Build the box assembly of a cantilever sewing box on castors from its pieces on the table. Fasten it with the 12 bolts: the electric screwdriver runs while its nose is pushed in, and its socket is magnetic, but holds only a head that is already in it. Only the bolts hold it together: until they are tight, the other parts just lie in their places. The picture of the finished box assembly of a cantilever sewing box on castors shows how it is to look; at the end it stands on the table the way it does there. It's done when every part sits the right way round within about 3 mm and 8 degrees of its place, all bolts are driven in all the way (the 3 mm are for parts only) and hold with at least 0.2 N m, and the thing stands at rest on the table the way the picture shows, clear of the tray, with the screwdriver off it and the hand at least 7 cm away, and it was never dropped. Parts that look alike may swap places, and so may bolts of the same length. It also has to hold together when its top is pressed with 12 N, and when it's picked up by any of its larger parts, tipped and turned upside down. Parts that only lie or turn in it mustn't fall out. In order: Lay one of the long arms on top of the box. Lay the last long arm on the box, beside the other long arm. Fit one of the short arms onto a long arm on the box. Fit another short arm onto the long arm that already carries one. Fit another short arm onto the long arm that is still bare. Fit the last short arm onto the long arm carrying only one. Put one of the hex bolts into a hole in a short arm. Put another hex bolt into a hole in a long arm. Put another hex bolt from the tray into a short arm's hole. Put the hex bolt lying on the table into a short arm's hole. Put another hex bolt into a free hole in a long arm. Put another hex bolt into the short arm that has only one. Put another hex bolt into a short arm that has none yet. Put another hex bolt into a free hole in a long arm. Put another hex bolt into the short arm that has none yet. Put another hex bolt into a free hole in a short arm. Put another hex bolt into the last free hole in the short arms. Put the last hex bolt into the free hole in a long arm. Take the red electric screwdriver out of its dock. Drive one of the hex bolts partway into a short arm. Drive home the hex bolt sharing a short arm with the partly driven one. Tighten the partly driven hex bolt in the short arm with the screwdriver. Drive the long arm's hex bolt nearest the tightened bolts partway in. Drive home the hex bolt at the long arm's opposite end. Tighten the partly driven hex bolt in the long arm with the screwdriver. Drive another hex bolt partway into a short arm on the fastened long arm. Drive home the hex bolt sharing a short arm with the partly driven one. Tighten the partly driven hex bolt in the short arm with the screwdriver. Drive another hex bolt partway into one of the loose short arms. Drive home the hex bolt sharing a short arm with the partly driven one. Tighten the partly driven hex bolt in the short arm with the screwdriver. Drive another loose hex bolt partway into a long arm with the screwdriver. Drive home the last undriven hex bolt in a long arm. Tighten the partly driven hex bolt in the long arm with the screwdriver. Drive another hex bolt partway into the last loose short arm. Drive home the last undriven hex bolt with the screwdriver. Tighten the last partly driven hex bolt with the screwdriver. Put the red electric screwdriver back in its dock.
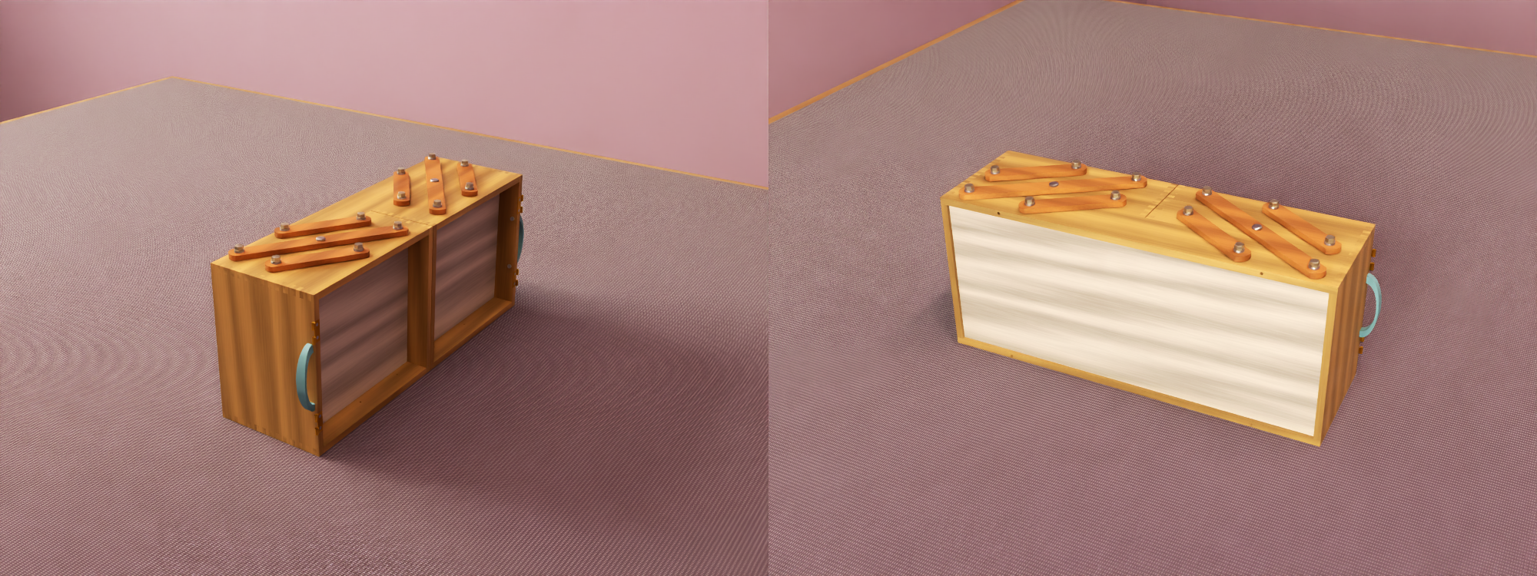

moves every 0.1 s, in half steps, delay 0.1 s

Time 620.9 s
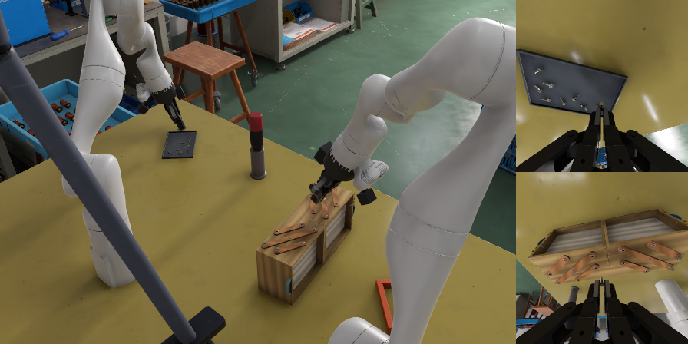C537 R528687483467590529430497429006e567570397 L427723619527596505473502596003e416596555

R593514543513504510500
R591520539513504510500
R586528533513506510500
R576544525513506510500
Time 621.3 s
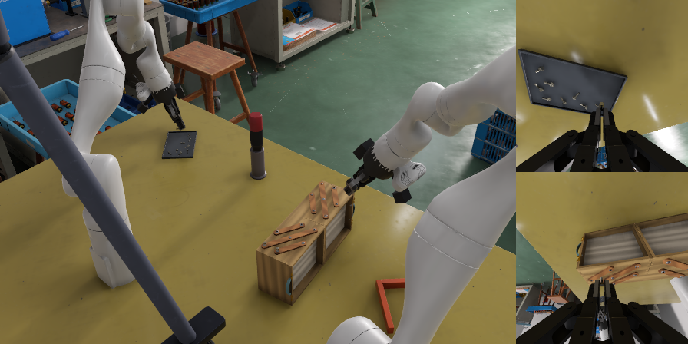C537 R548690492462584539428499431006e584579397 L427722619527596505473502596003e416595555

R575560520513504510500
R576572513513504510500
R575570507514506511500
R568566504513506510500
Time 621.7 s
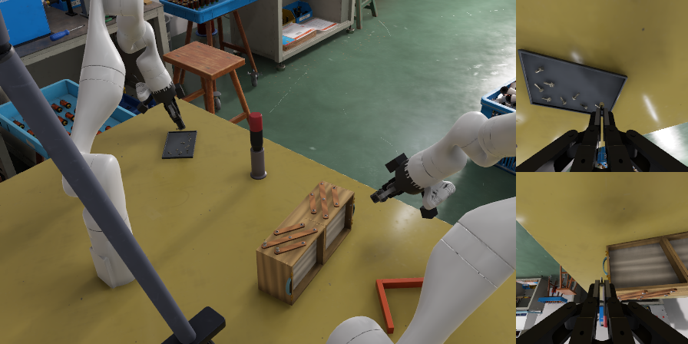C537 R564701497458577547425499433006e603594395 L427722619527596505473502596003e416596555

R569568505511506508500
R561564506512504507500
R550560503510502507500
R533550503506502505500
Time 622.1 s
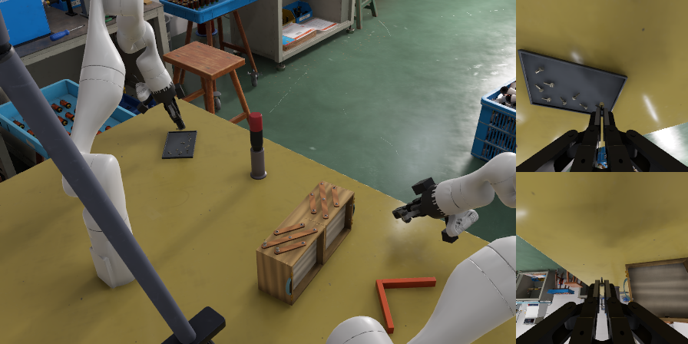C537 R578715498454570555423500436006e620615390 L427722619527596505473502596003e416596555

R519542502
R506534499
R503526500
R500520500
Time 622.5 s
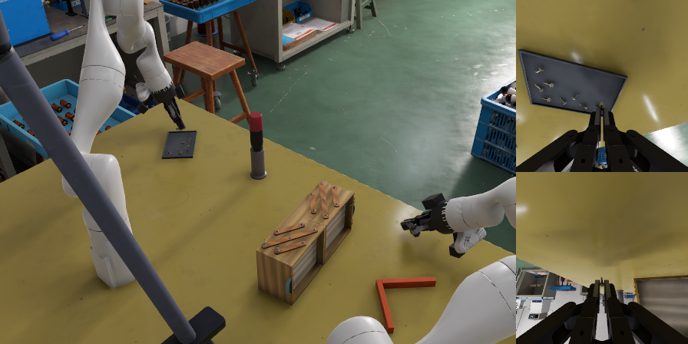C537 R583725498453567557423500436006e625626388 L427722619527596505473502596003e416596555

R499512502
R500508500
R500506500
hold
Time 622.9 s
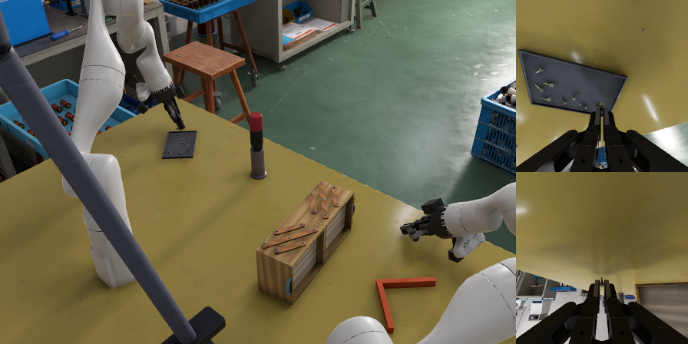C537 R583728498453567557423500437006e626628389 L427722619527596505473502596003e416596555

R500502500
hold
hold
R500500500
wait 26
R500500500500500500510
hold
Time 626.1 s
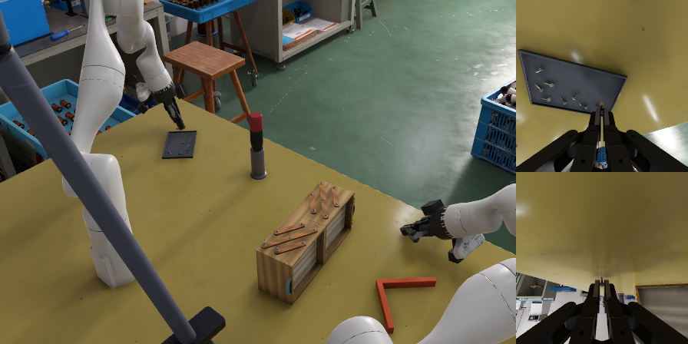C537 R583728498453568557423500437006e626629389 L427722619527596505473502596003e416596555

hold
hold
hold
R500496500 L504496495499498502500
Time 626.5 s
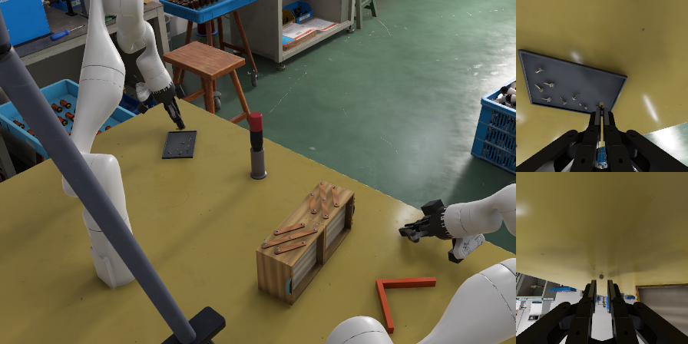C537 R583728498453568557423500437016e626629389 L427722619527596505473502596003e416596555

R500490500 L508486489496496499500
R496476502 L518472476490490497500
R489462504498502499500 L524460463482482497500
R474444511494504495500 L535448451478478496500
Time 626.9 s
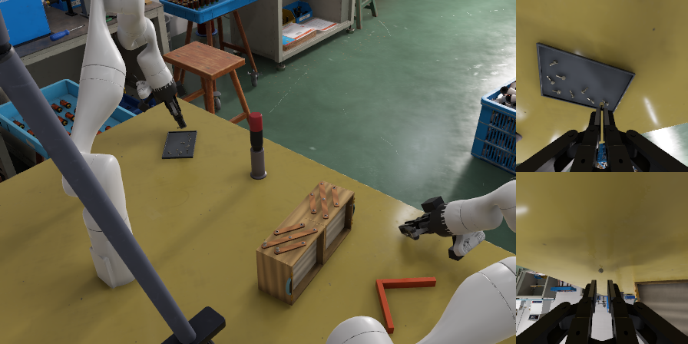C537 R582725498454568557423500437016e626627389 L429719616528596502468507595003e417594553

R461430515490504493500 L538440446476476495500
R448418518488504493500 L536438442475474496500
R447412520486506492504 L542438439472474497500
R440408522484506491500 L543436437471474498500
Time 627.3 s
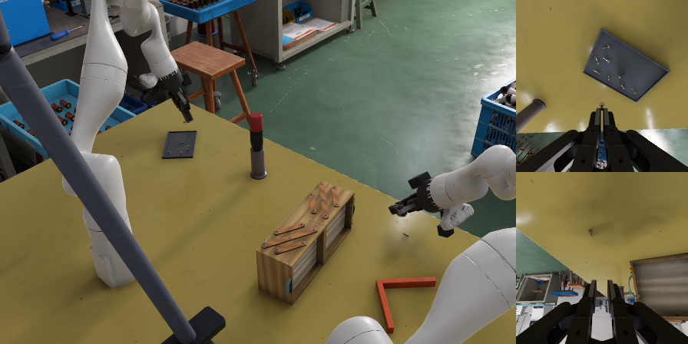C537 R574710502459573554420499440016e615609394 L438706604532595491452524585003e421588547

R440412522484506491500 L540434438470474500500
R438418518486506489500 L545432438470474500500
R432426511487506490500 L543434440470474500500
R423440499486506492500 L545442441470476500500
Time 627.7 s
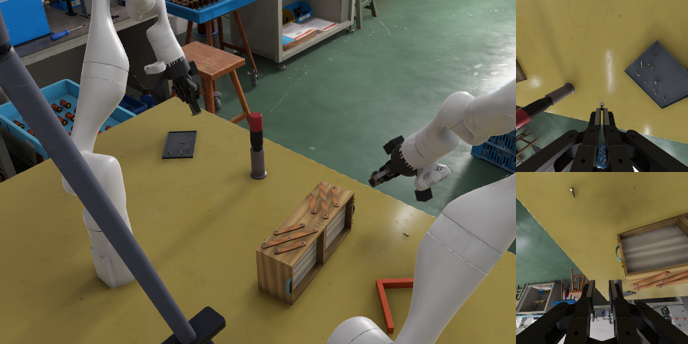C537 R561692505466581547418499443020e592587401 L446692592535591479438540567003e425582540

R418454488484506491500 L543454440472478501500
R407462480486506489500 L545470434470478503500
R401466475486506489500 L549478429471478505500e527492481
R399472471486506489500 L551488423470478507500
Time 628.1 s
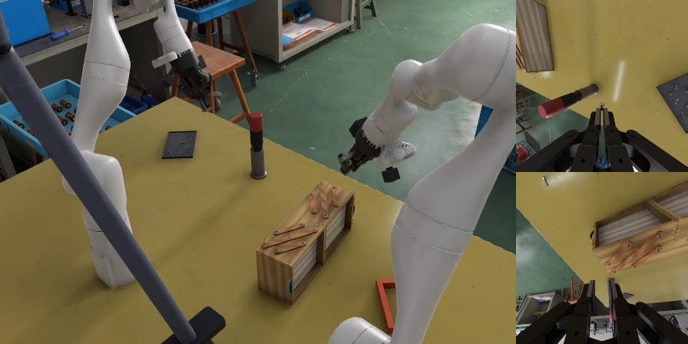C537 R543682503474588540415499447020e570574403 L456683579539586467427550546003e428579535

R399472474486506489500 L555494421470478507500
R400476476487506490500 L553498417470478507500
R406482478487506490500 L556498414470478507500
R422492483489506492500 L556498414468478509500
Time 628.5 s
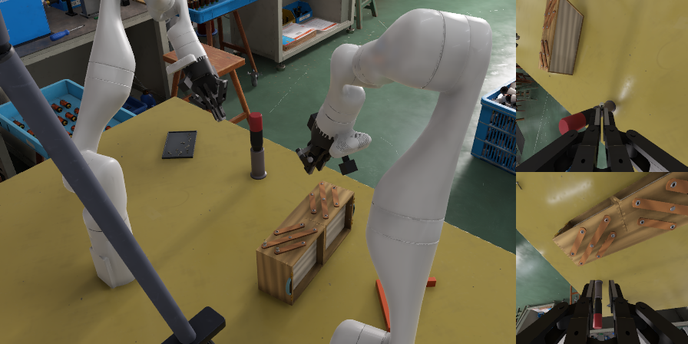C537 R522677497481593532413499451020e551567402 L468682562541580456419554522003e433578531

R442500491493504492500 L556500414469478511500
R465512496 L552500419469480511500
R482516501 L548498424472482511500e531502486
R496512502 L548502424470482513500
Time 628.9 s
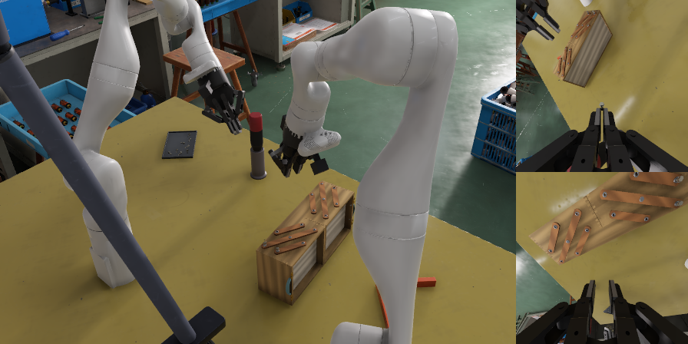C537 R511678495486595529411501453020e542567404 L479681545543572445413549497003e438577526

R499506502 L555502418470482513500
L554502416469484514500
R500500500 L554500416468484516500
L553502417468484516500
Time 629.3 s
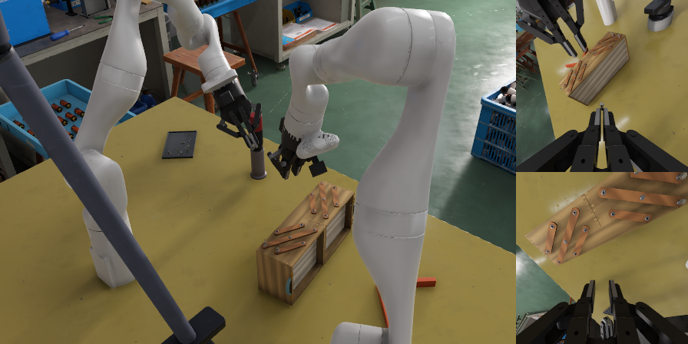C537 R511679496486595529412501453020e541567405 L490682528543563436410537477003e445577523

L555502418469484517500
L554504423469486517500
L550508428469488517500
L544518436472488517500e544526501
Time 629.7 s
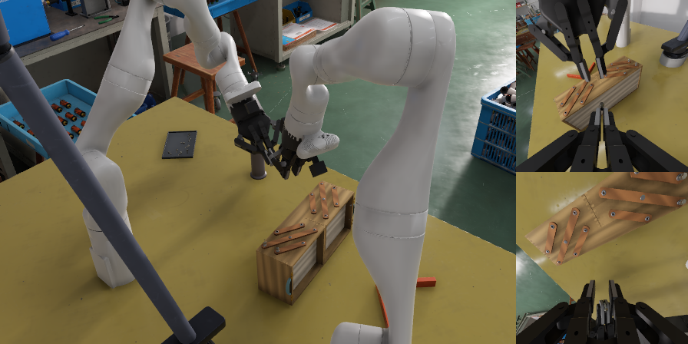C537 R511679496486595529412501453020e542567405 L502683512543553427410518460003e452580522

L535524444476488515500
L526528459482492511500
L517522475487494507500
L507514488492496504500
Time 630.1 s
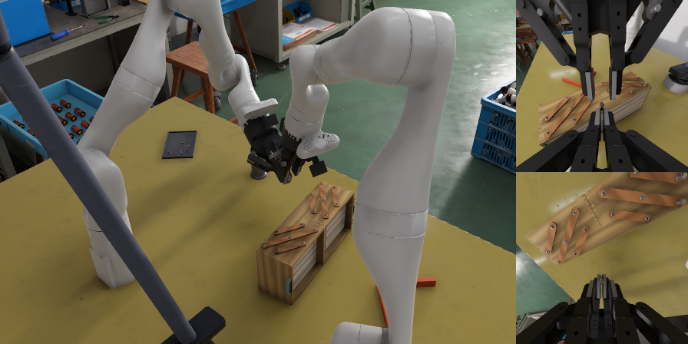C537 R511679496486595529412501453020e542567405 L509688501543545422412502453003e460585523

hold
L500500500500500500500
hold
hold
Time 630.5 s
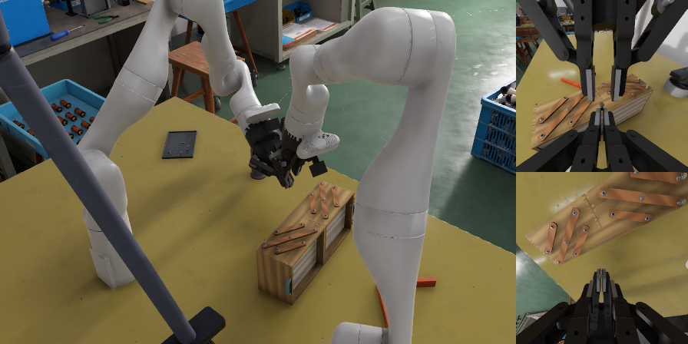C537 R511679496486595529412501453020e542567405 L509689500544544421413500452003e462587524

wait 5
R500502500
R500506500500500500493
R500512500
R502516501
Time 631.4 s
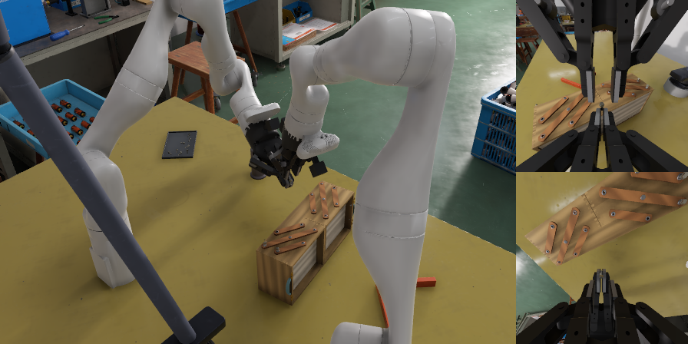C537 R511679496486595529412501453020e542567406 L509689500544544422412500452003e462587524

R500516503
R499516504
R498512503
R498508503
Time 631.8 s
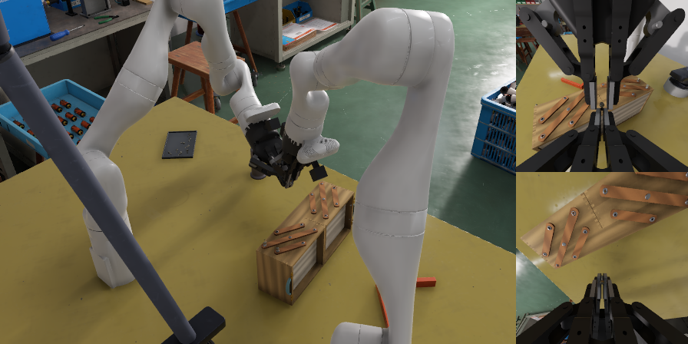C537 R511682496486595529412501453013e542568408 L509689500544544422412500452003e462587524

hold
hold
L500500500
R500500500
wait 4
R500500500500500500496
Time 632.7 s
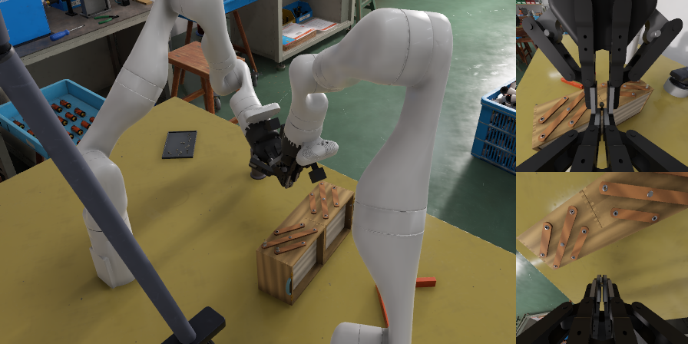C537 R511684497486595529412501453013e542569408 L509689500544544422412500452003e462587524

hold
R502500501500500500494
hold
hold
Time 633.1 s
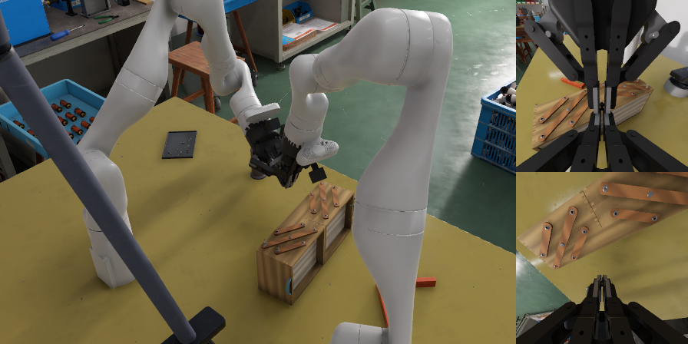C537 R511684497486595529412501453006e542569408 L509689500544544422412500452003e462587524

L500500500
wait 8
L500500500500500500524
hold
hold
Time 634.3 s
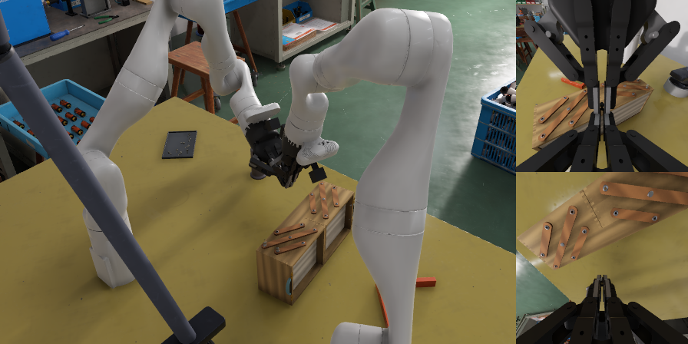C537 R511684497486595529412501453006e542569409 L509689500544544422413500451013e462587524

R500500500
hold
hold
hold
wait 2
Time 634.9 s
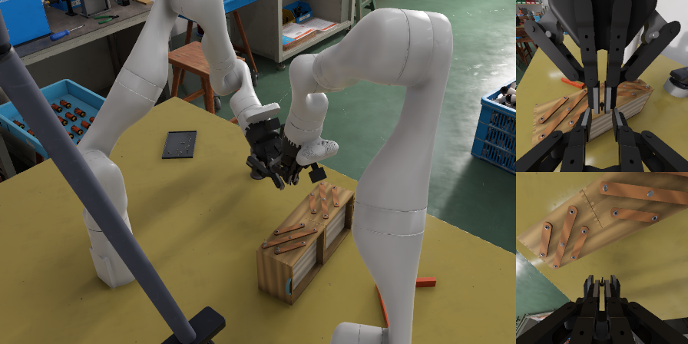C537 R511684497486595529412501453006e542569409 L509689500544544422413500452030e462587524

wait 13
R501498496
R502498491 L499500502
R499498479 L497502508
R494500465 L495504514
R486502446 L491506521
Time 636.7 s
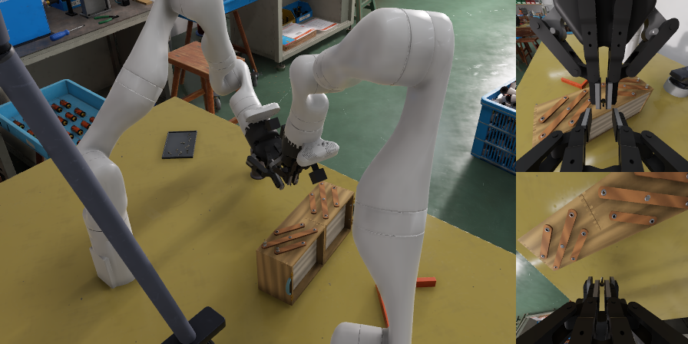C537 R511683495486595529412501453006e542568407 L509689501544544422412500452030e462587524

R479506431501502498500 L489506522
R469512421 L490504520
R465516421501500498500 L492502514
R473518437 L496500509
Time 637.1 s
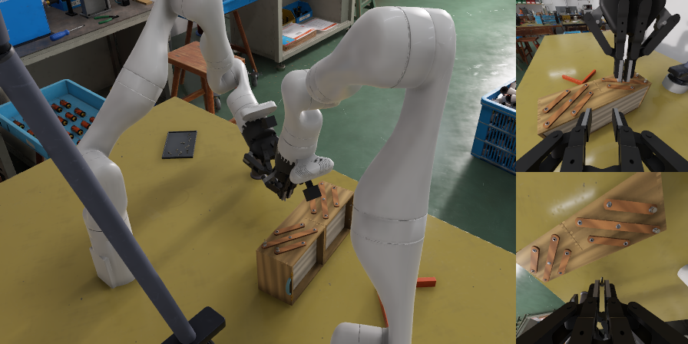C537 R506685481486595529411501454006e539564397 L507690505544544422413500452030e461589527

R481518455500500497500
R493514477
R493512490500498500500
R500508497
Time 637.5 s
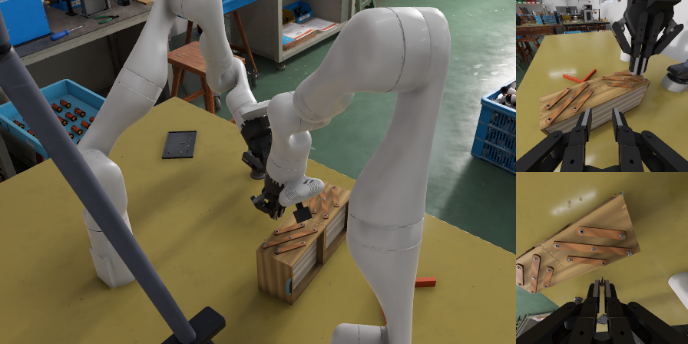C537 R502688471488595530411503454006e535562392 L506690506544544422413500452030e461589528

hold
hold
hold
hold
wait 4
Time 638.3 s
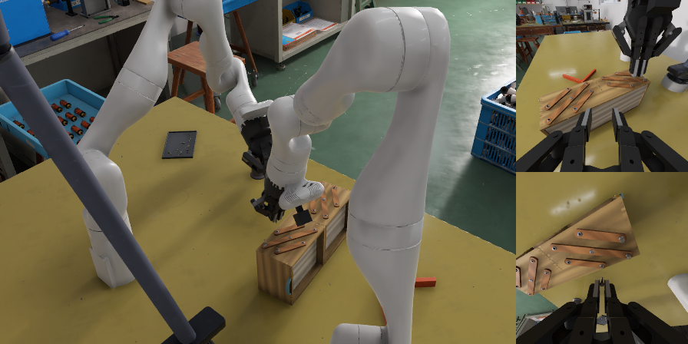C537 R502689471487595530412503453006e535562393 L506690506544544422413500452030e461589528

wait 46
R500502500
R500508500
R500514500
R501514498
R501514498
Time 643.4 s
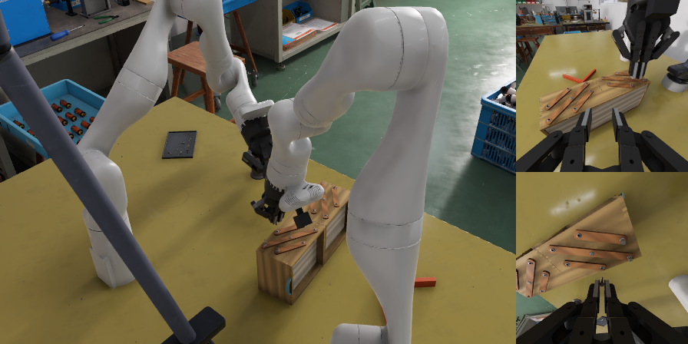C537 R502691471487595530412503453006e535562394 L506690506544544422413500452030e461589528

R500514500
R500514500
R502514501
R503514500
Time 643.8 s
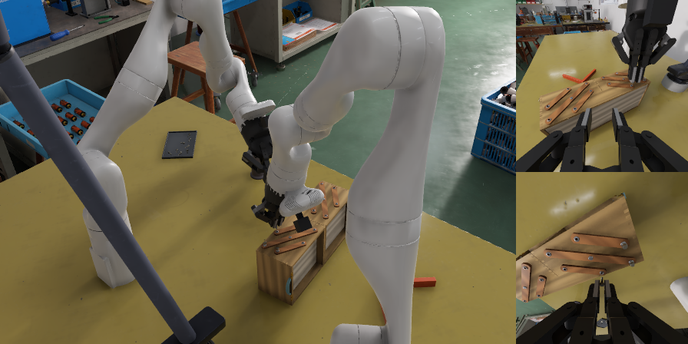C537 R502694471487595530412503453006e535563396 L506690506544544422413500452030e461589528

R501514498
R500512500
hold
R500502500
